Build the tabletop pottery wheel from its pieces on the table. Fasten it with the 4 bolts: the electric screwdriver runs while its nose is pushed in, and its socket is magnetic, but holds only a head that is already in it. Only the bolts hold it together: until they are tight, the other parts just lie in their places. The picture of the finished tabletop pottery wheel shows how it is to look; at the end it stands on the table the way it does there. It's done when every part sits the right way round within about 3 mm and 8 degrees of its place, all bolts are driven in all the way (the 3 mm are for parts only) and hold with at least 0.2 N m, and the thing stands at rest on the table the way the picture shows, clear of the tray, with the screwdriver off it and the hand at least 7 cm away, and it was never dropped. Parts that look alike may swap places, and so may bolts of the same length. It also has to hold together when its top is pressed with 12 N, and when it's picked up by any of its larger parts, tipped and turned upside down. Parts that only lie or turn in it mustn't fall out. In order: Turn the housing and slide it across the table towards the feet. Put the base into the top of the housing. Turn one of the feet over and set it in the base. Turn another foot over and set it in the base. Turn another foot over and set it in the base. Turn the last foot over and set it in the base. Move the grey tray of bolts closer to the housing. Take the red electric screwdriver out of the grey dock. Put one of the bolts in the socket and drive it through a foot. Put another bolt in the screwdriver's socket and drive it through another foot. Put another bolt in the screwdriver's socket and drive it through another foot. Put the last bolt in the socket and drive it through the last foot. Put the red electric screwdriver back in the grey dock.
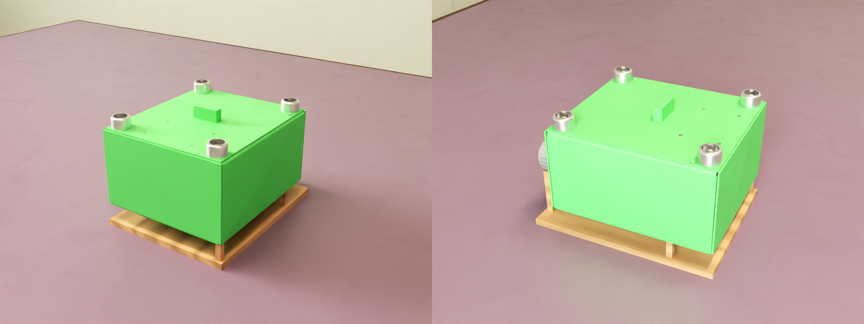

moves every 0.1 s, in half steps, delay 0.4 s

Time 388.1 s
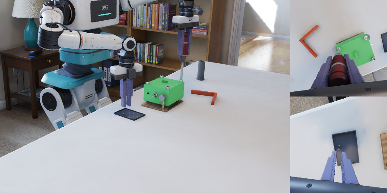C519 R480634615501600498584500554014e414557585 L546590664500600503426502433034e531522738

hold
hold
hold
hold
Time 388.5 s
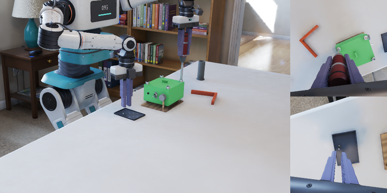C519 R480634615501600498584500554014e414557585 L546590664500600503426502433034e531522738

hold
hold
hold
hold
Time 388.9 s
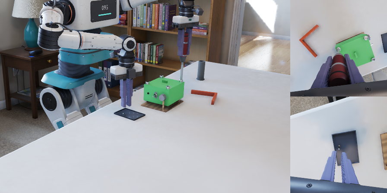C519 R480634615501600498584500554014e414557585 L546590664500600503426502432034e531522738

hold
hold
hold
hold
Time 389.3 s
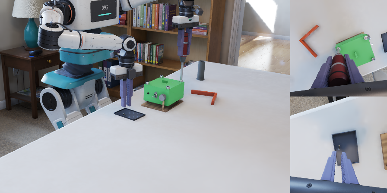C519 R480634615501600498584500554014e414557585 L546590664500600503426502433034e531522738

hold
hold
hold
hold
hold
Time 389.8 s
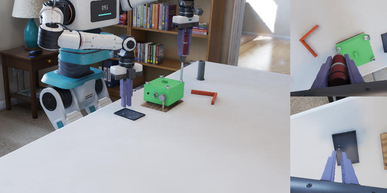C519 R480634615501600498584500554014e414557585 L546590664500600503427502432034e531522738

hold
hold
hold
hold
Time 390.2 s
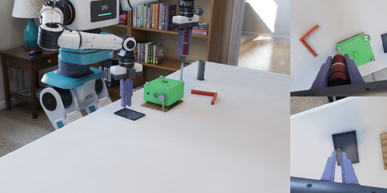C519 R480634615501600498584500554014e414557585 L546590664500600503427502432034e531522738

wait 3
L500506500
hold
L500506500
hold
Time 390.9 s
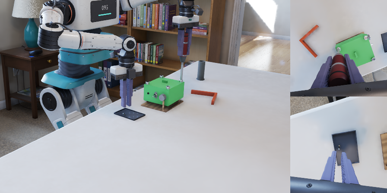C519 R480634615501600498584500554014e414557585 L546590664500600503426502433034e531522738

L499506501
hold
L501508501
hold
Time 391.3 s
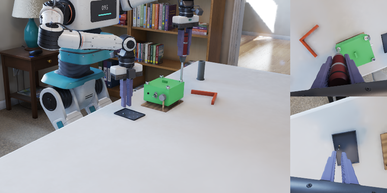C519 R480634615501600498584500554014e414557585 L546591664501600503426502433034e531522738

hold
hold
hold
hold
